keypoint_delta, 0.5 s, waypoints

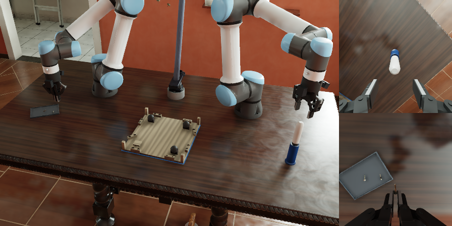R -582 963 1570, 1 100 -1, 98 -1 -22, 6. L 550 791 1195, -2 100 -1, 45 0 -89, 63. Camera 1075, 0 56 83, 100 -1 0

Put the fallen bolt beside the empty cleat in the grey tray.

R392516518503499496492499505 L500500500
